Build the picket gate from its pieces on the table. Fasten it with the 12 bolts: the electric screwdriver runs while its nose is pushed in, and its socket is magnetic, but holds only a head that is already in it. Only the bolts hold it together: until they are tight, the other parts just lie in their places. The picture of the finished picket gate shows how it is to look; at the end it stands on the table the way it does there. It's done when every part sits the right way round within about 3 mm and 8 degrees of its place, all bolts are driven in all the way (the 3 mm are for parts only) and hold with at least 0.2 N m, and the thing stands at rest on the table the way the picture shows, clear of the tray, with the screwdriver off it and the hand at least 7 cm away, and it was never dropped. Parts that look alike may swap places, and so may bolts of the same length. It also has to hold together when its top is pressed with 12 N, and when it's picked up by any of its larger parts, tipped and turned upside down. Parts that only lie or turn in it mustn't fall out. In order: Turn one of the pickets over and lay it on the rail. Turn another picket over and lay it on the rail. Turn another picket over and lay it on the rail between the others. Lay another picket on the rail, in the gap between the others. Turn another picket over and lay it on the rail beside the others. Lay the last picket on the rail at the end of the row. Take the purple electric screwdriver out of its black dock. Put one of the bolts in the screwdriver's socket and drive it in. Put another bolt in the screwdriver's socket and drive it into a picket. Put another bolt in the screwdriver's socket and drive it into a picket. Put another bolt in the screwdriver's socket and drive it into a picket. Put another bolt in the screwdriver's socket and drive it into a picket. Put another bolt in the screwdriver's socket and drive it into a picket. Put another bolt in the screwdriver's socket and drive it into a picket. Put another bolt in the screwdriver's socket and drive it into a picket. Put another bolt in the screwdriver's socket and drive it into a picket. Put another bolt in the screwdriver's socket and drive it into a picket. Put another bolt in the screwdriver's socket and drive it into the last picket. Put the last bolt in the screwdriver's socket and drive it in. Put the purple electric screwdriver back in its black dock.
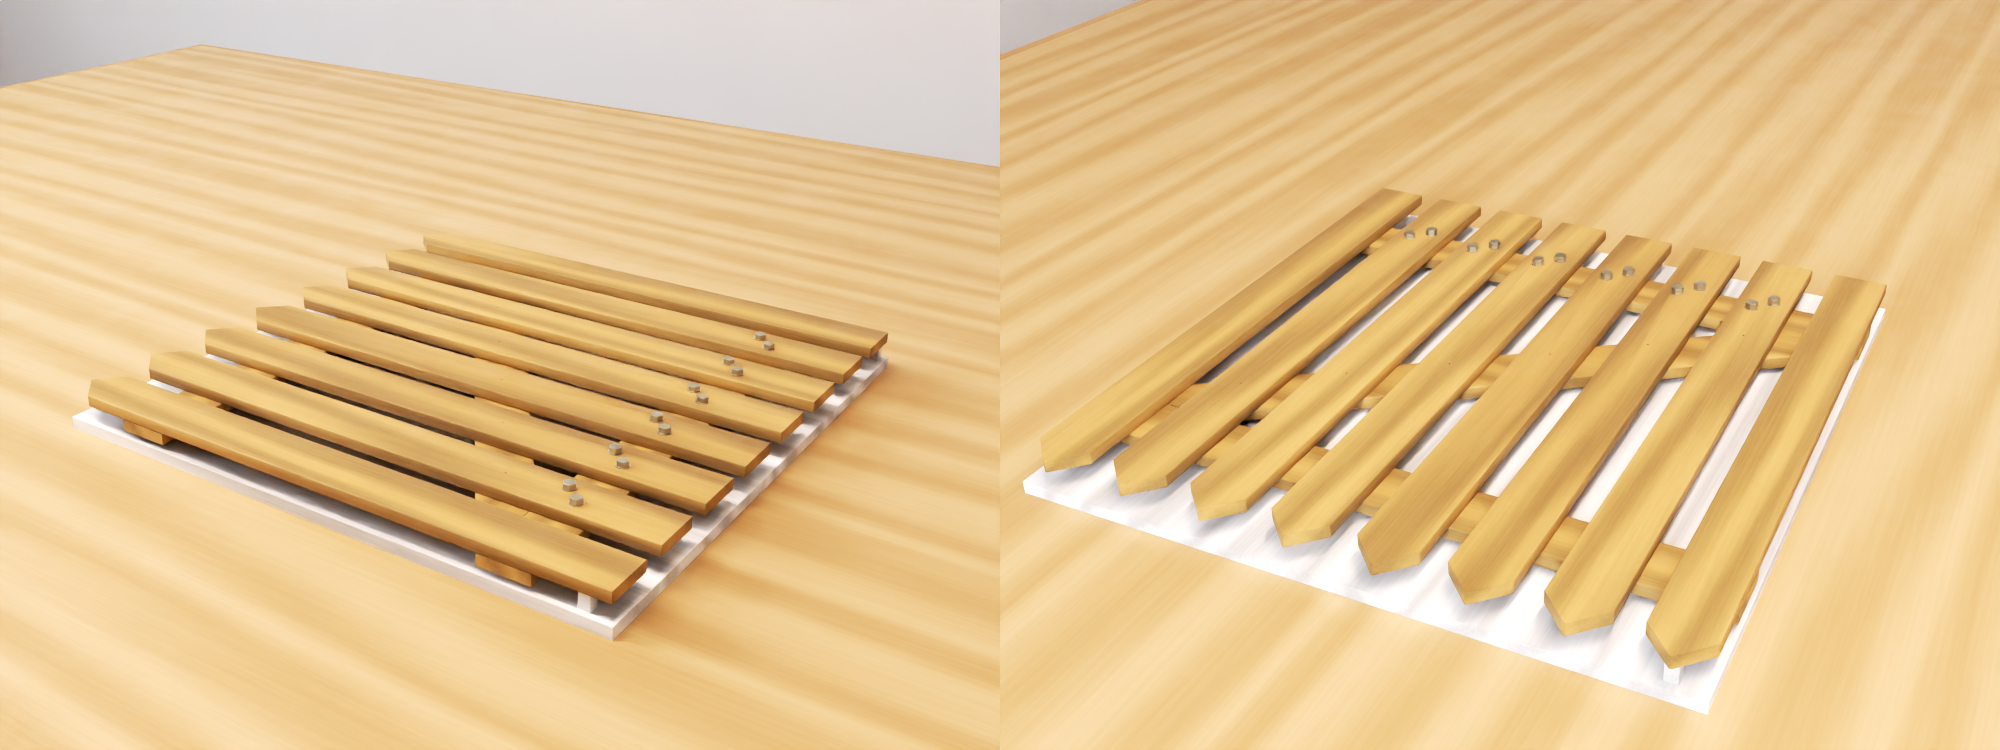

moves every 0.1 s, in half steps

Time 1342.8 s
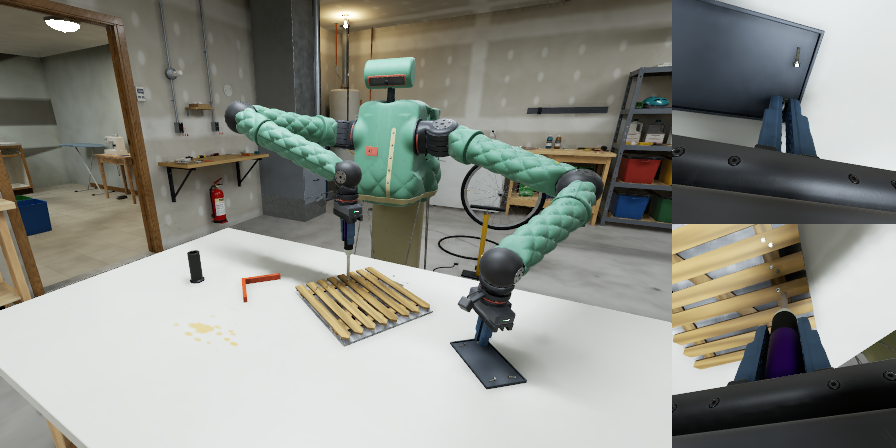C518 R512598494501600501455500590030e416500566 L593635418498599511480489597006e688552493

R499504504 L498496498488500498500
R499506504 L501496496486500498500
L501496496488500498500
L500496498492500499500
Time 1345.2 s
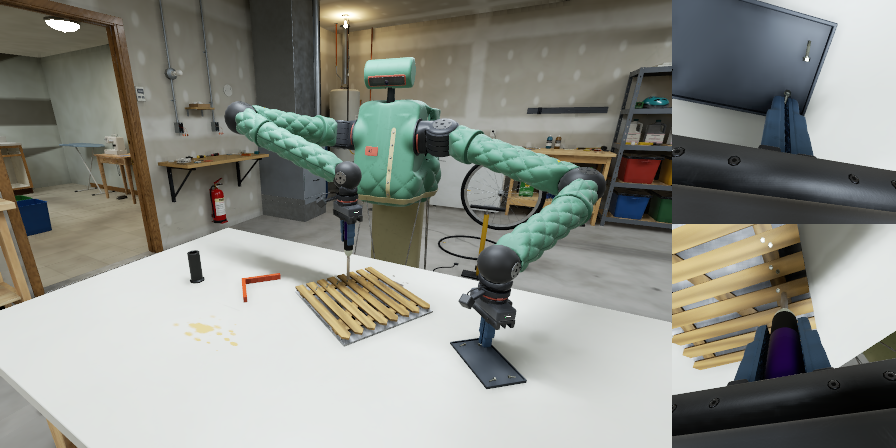C518 R512599494501600501455500590030e416500566 L595636417499600501480499598002e691551495

hold
R499504504
R499504504
hold
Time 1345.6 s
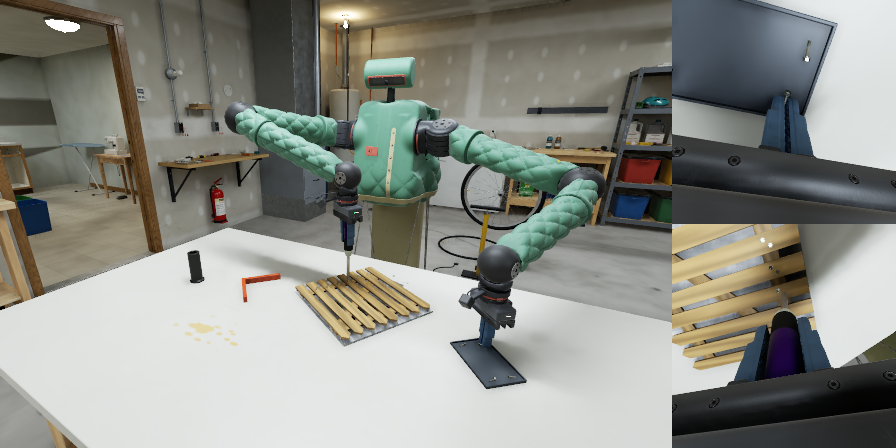C518 R512599494501600500455500589030e416501566 L595636417499600501480499598002e691551495

L499494504
L499492504
R499504504 L500482502
L500470502
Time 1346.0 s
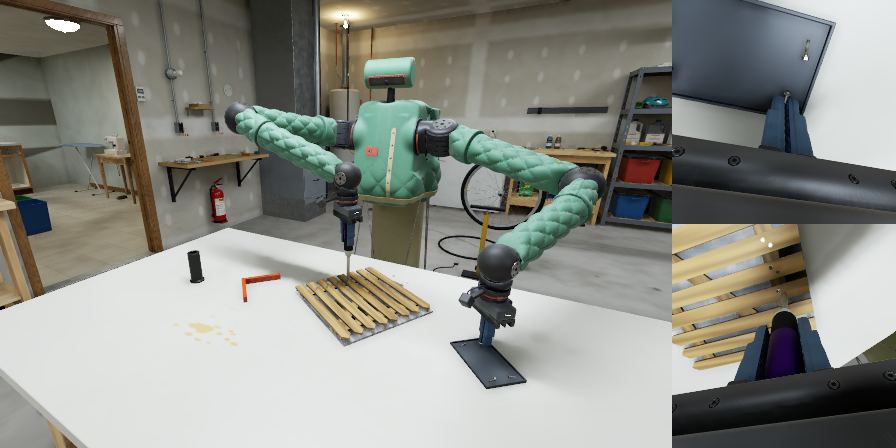C518 R512599494501600501455500590030e416501566 L595635417500600501480499598002e691550495

R500504502 L498460512501502504500
L494452525504506511500
R500504502 L490448545510512522500
L484448566516518535500
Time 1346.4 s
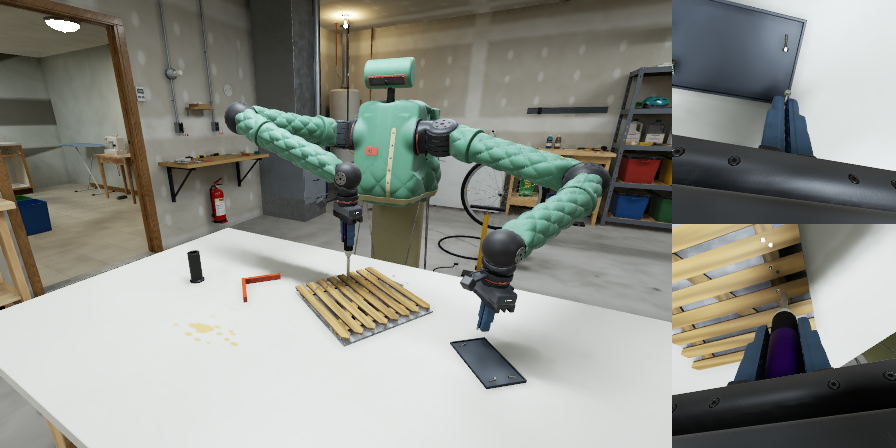C518 R512599494501600501455500589030e416501566 L594626422491599505485494599002e696547498

L481456586521522544500
L476460601521524552500
L475466609520526560500
L477468610520524562500
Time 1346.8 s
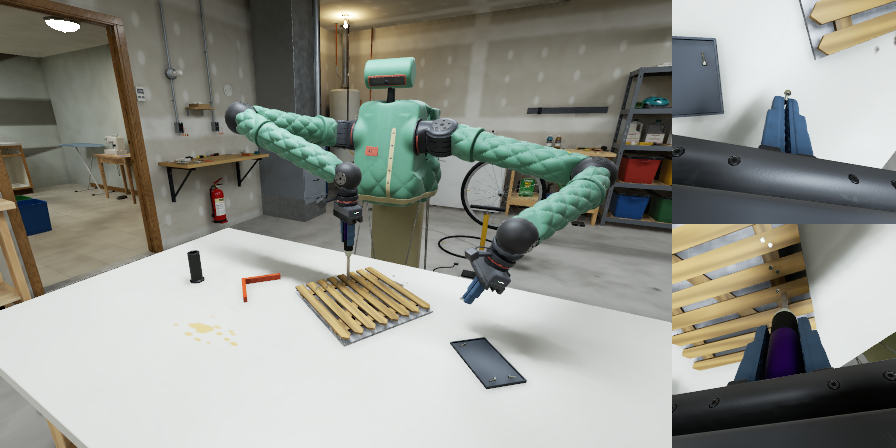C518 R512599494501600501455500589030e416501566 L589618442459588522507479597002e709544508

L476474614517524564500
L476478616515522566500
L478484614513520567500
L481488608511516567500
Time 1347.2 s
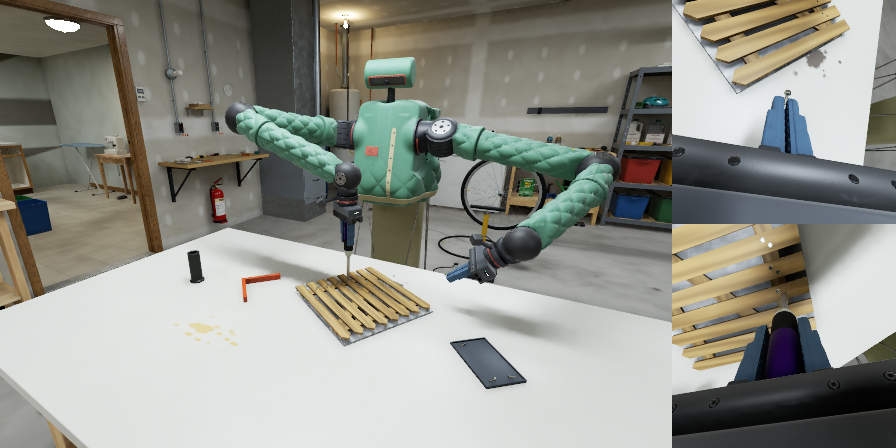C518 R512599494501600501455500590030e416501566 L585613465429559539533478592002e718542518

L481496606511514567500
L485498599509510565500e506524513
L486504589506508558500
R499500504 L490502571504504547500
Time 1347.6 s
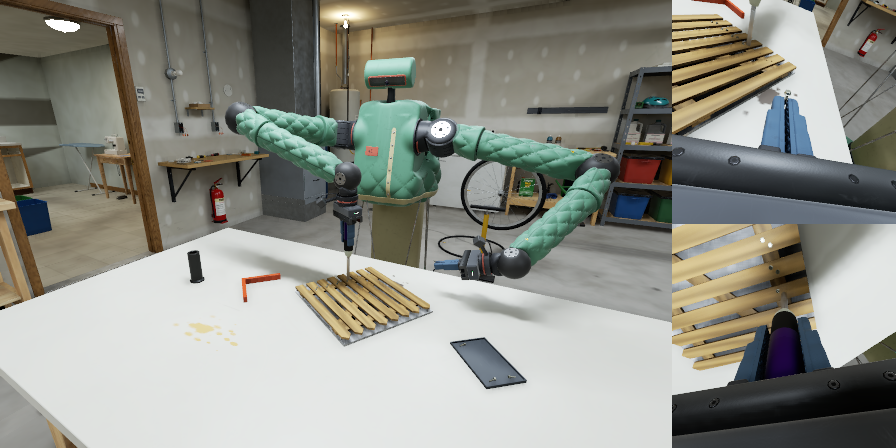C518 R512599494501600501455500590030e416501566 L582613485415520548548492588002e722544522

R499498504 L493502552504502533500
R500496502 L497500528503502517500
R500496502 L500498514501502506500
hold
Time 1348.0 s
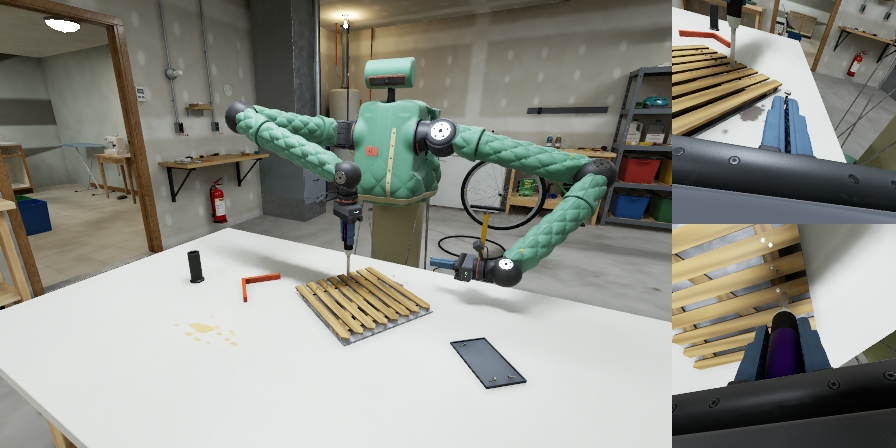C518 R512599494501600501455500590030e416501566 L581614492413506550550498587002e722547523

R499498504
hold
hold
hold
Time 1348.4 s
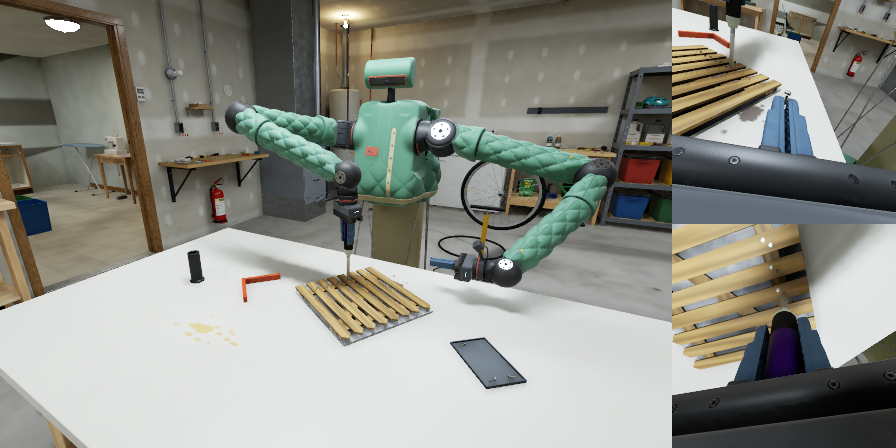C518 R512598495501600500455500590030e416501566 L581614493413506550550498587002e722547523

hold
hold
hold
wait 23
R500498502498498500500
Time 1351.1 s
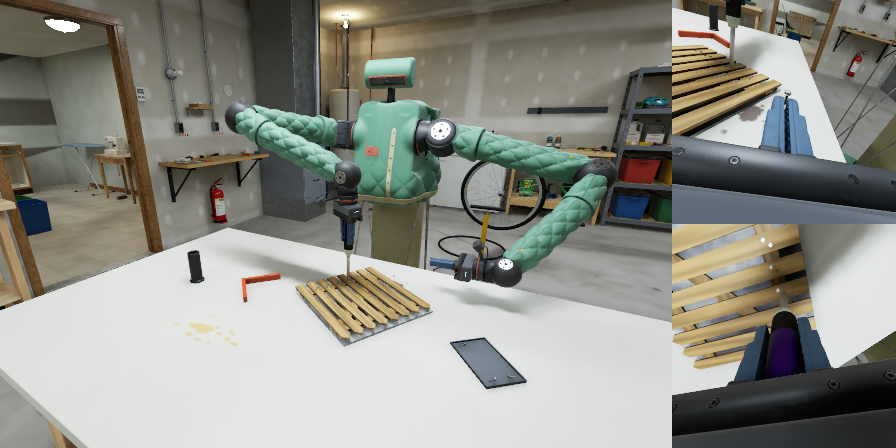C518 R512598495501600500455500589030e416501566 L581614493413506550550498587002e722547523

R500498502498496500500
R500496502
R500492502500496500500
R500490502
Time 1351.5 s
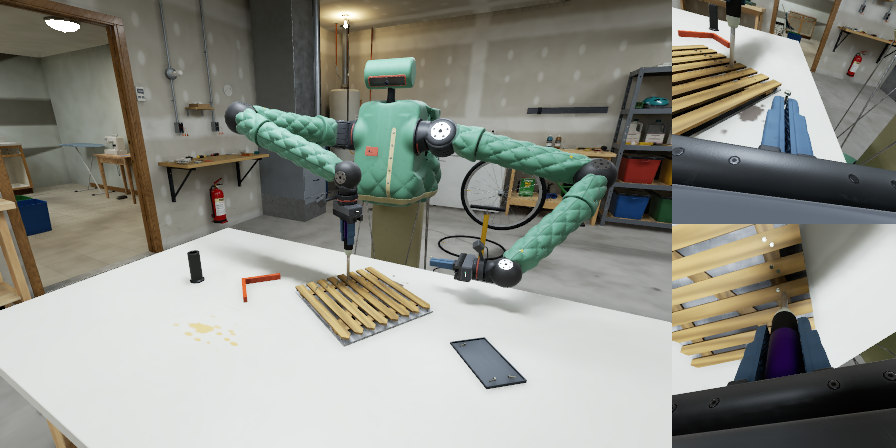C518 R512598494501600500453500588030e416501566 L581614493413506550550498587002e722547523

R500486502
R500484502498498500500
R499488504
hold
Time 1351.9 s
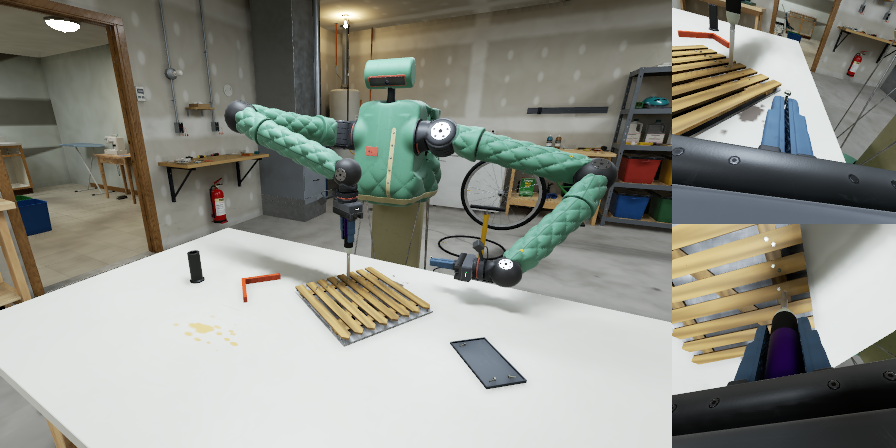C518 R512597495501600500452501588030e416500567 L581614493413506550550498587002e722547523

hold
hold
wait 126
R500492502
R502488502
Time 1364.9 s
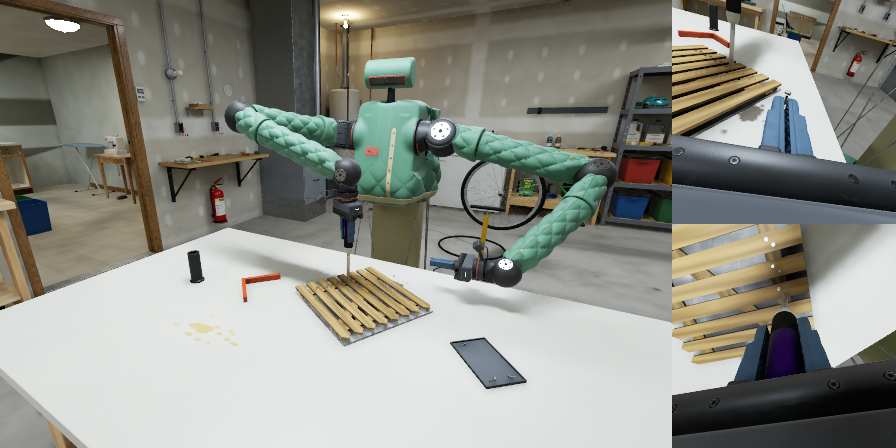C518 R512596494501600500452501588030e416500567 L581614493413506550550498587002e722547523

R510478502
R522468502
R540456501
R561446500500502500500e542476467
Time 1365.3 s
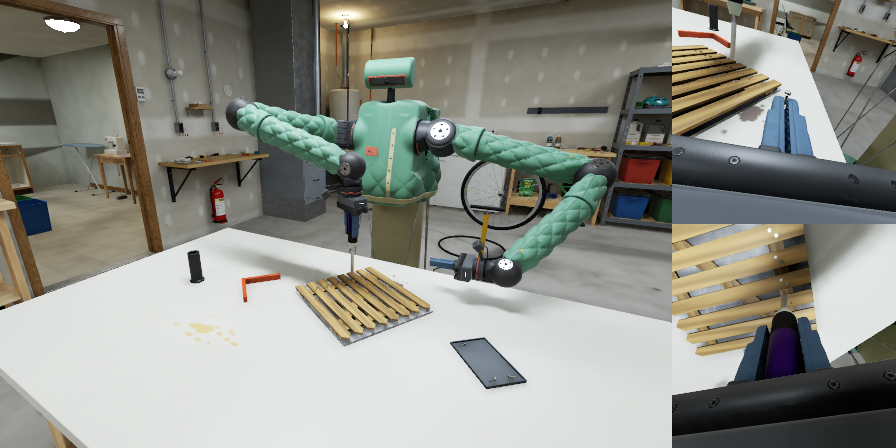C518 R517591494501600500452501588030e418497565 L581614493413506550550498587002e722547523

R575442499
R584444496
R590448495500502498500
R592450496e571482452
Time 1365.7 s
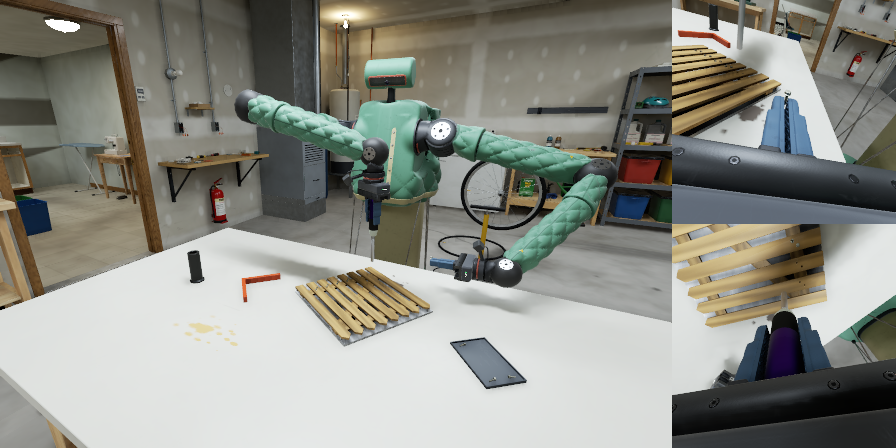C518 R532581493501600500453500588030e430491557 L581614493413506550550498587002e722547523

R596454498
R596462498500502500500
R600468499
R602472499498502500500
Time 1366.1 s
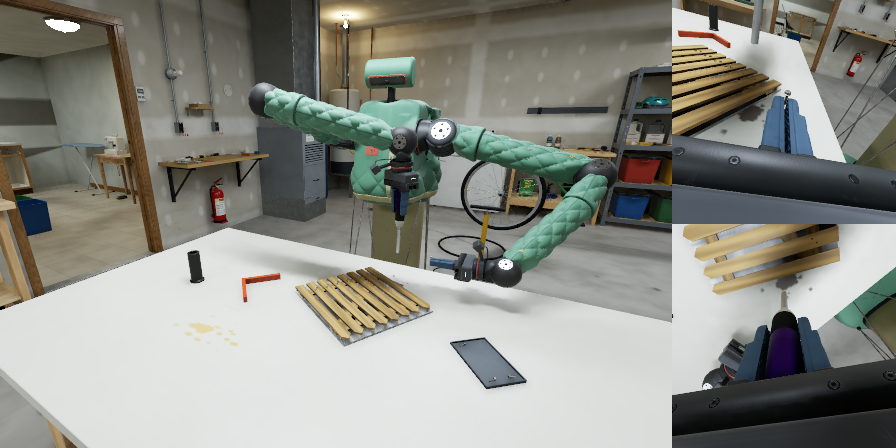C518 R555572492501600501454500589030e445487548 L581614493413506550550498587002e721547523

R596480498e584498458
R586490499
R569498498500502498500
R551504499
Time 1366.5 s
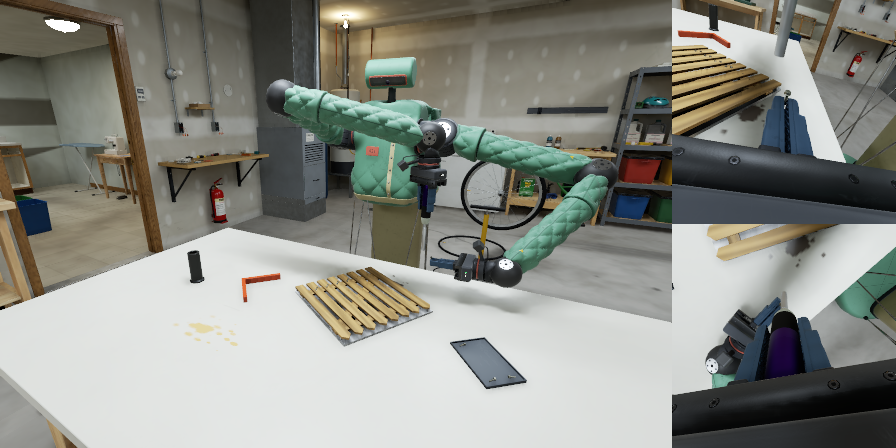C518 R574571491501600500455500589030e460486541 L581614493413506550550498587002e721547523

R528508501
R514508502
R504504503
hold
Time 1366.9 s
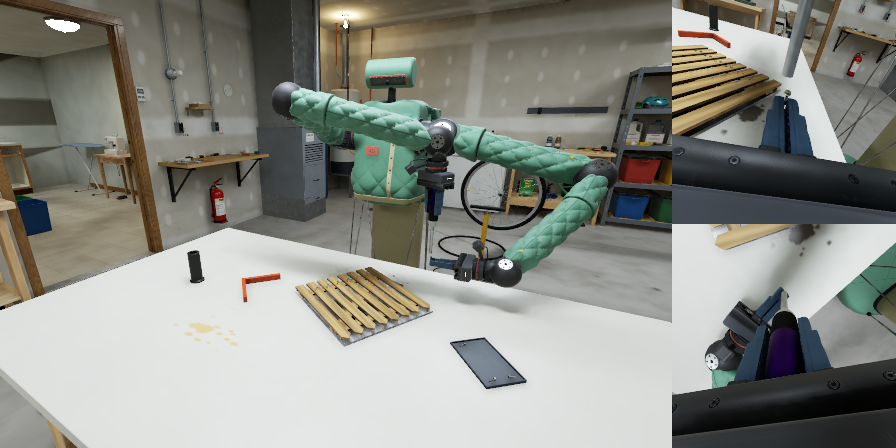C518 R578573491502600500455500590030e464487539 L581614493413506550550498587002e721547523

hold
hold
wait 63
R501498504
R503500505
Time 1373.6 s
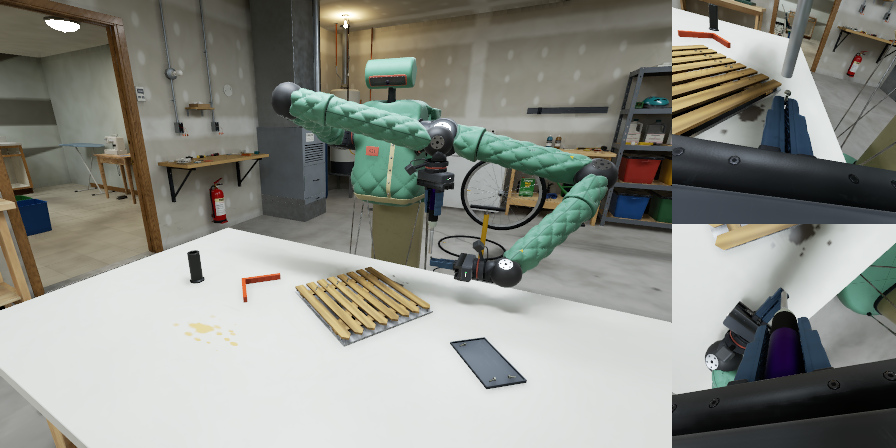C518 R579573491502600500455500590030e464487539 L581614493413506550550498587002e721547523

R505504505
R507508505
R505508505
R501506504
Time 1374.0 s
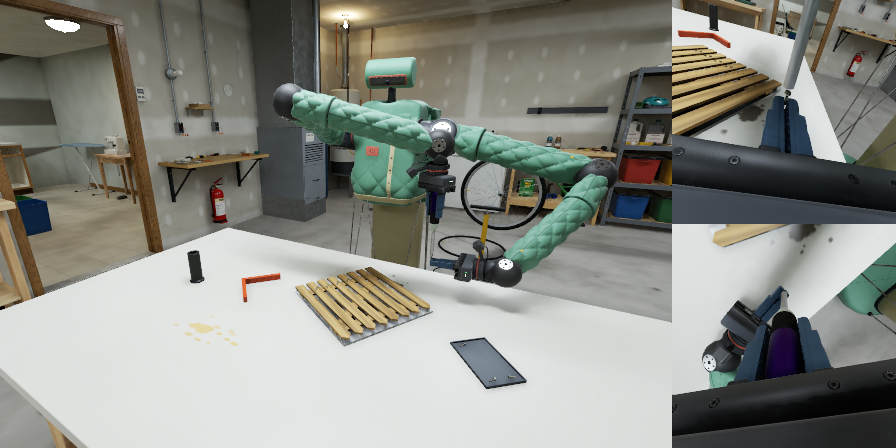C518 R580576491502600500455500590030e465489538 L581614493413506550550498587002e721547523

R499504504
R499504504
R500502502
R500504502
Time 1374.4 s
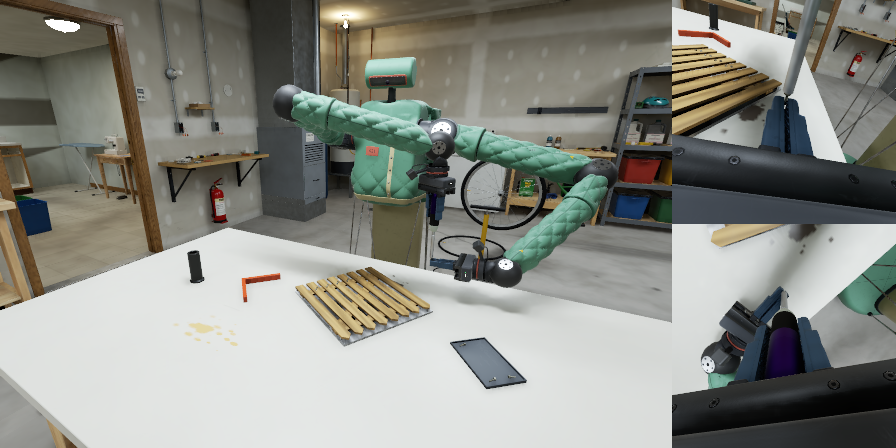C518 R580577491502600501455500590030e465490538 L581614493413506550550498587002e721547523

R499508504 L500494502500500502500
R499510504
R499508504
R499506504
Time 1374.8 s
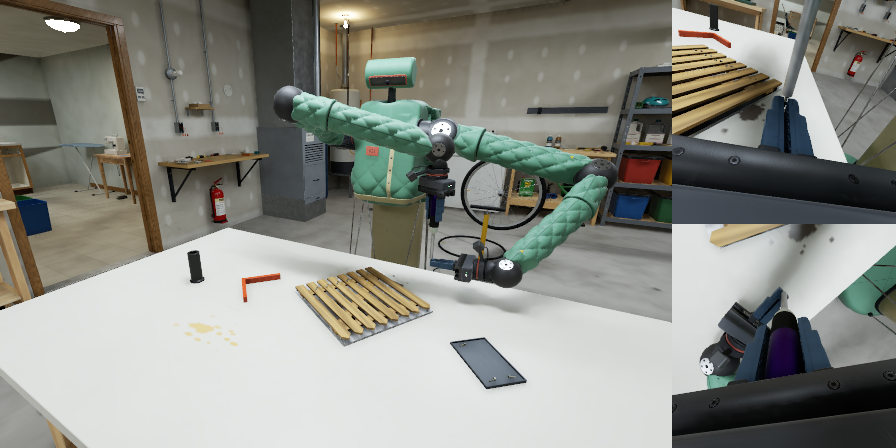C518 R580578491502600501455500590030e465490538 L581614492413506549549498587003e721547523

hold
hold
R500502502
hold
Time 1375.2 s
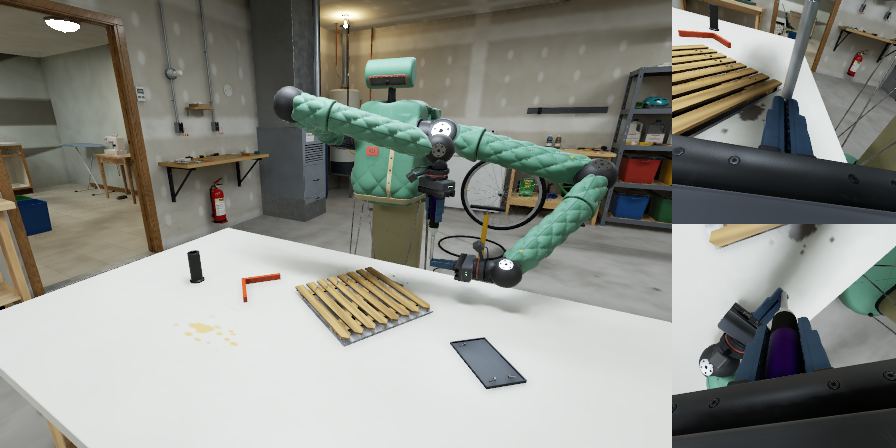C518 R580579491502600501455500590030e465491538 L581614492413506550550499587002e721547523

hold
hold
hold
hold
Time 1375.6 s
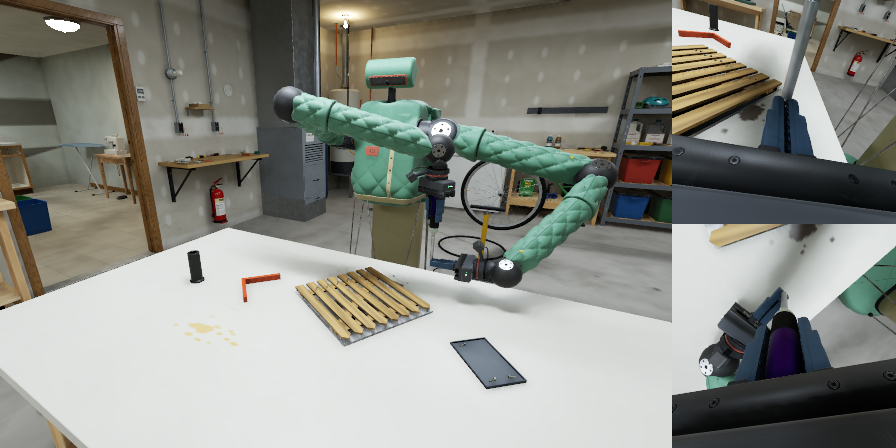C518 R580579491502600501455500589030e465491538 L581614492413506550550498587003e721547523

hold
hold
hold
hold
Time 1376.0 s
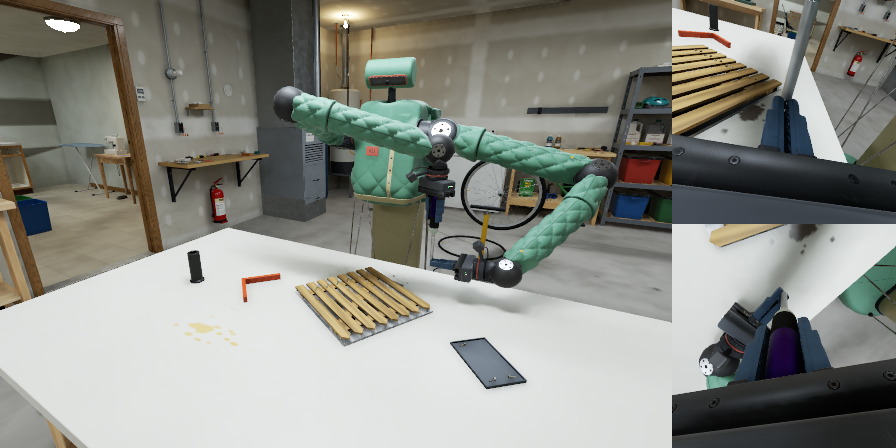C518 R580579491502600501455500589030e465491538 L581614492413506550550498587003e721547523

hold
hold
hold
hold
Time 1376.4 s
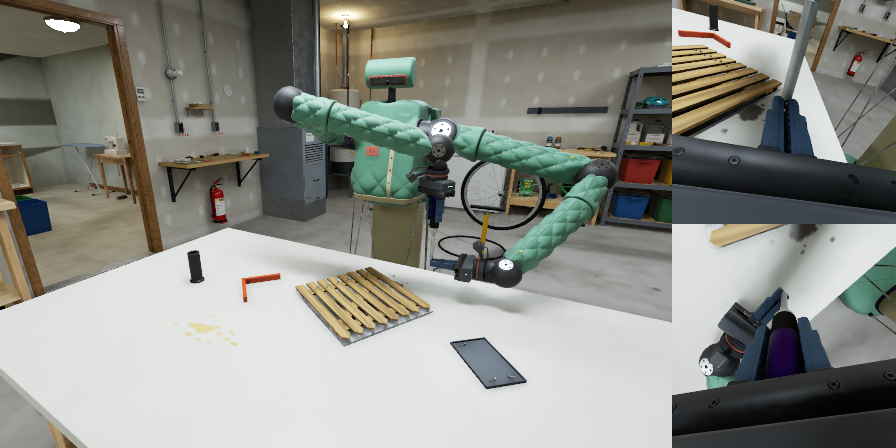C518 R580579491502600501455500589030e465491538 L581614492413506550550498587003e721547523

hold
hold
hold
hold
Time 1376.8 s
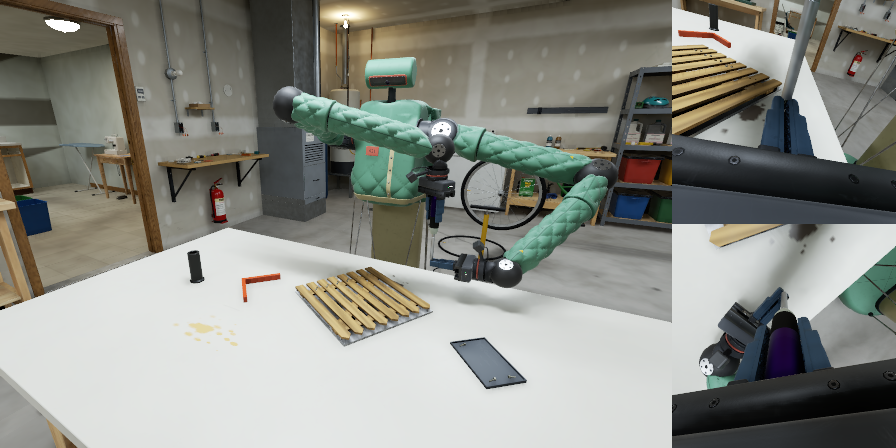C518 R580579491502600501455500590030e465491538 L581614492413506550550498587003e721547523

hold
hold
hold
hold
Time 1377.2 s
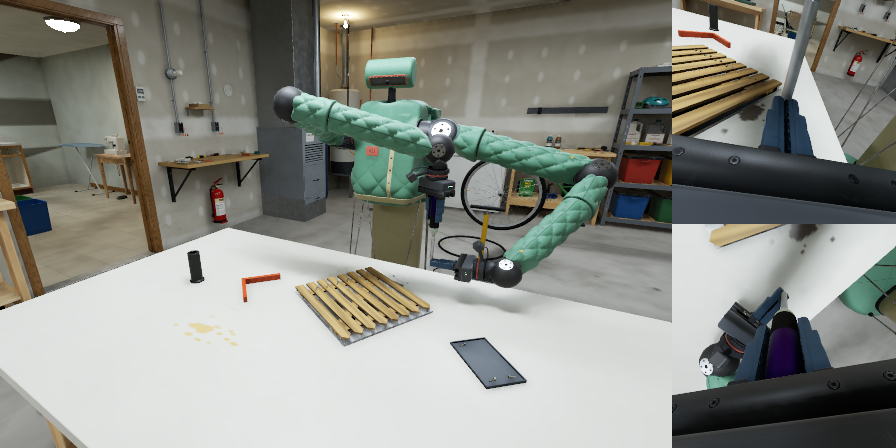C518 R580579491502600501455500589030e465491538 L581614492413506550550498587003e721547523

hold
hold
hold
hold
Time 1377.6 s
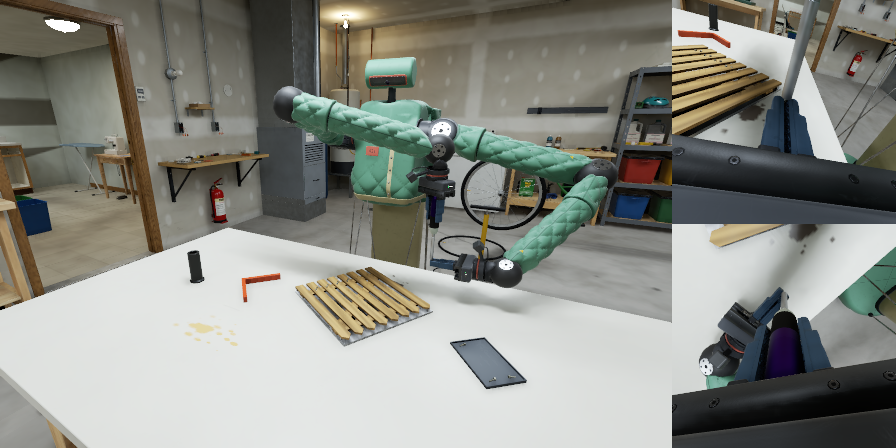C518 R580579491502600501455500589030e465491538 L581614492413506550550498587002e721548523

hold
hold
hold
hold
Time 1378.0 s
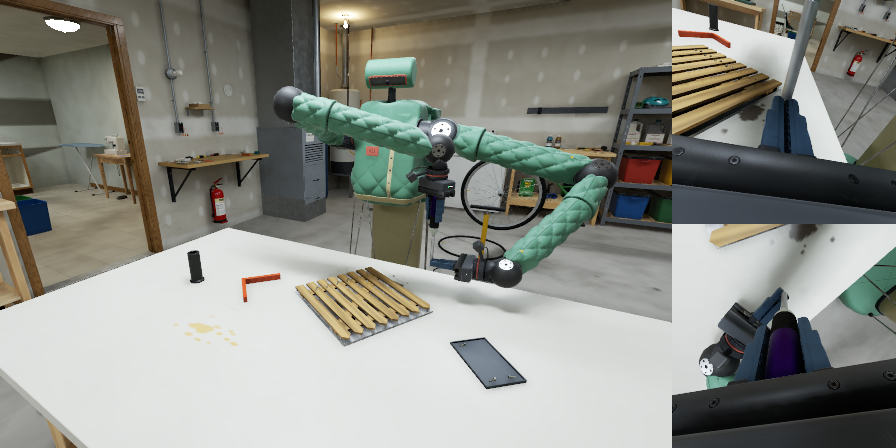C518 R580579491502600501455500589030e465491538 L581614492413506550550498587003e721547523

hold
hold
hold
hold
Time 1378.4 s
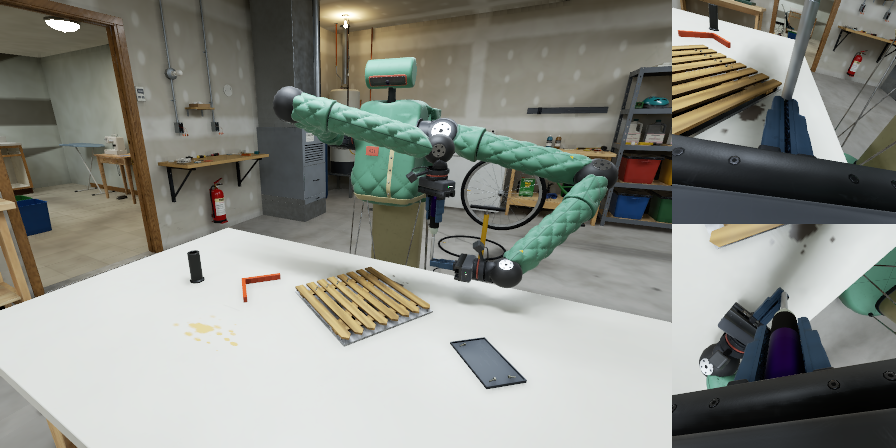C518 R580579491502600501455500589030e465491538 L581614492413506550550498587003e721547523

hold
hold
hold
hold
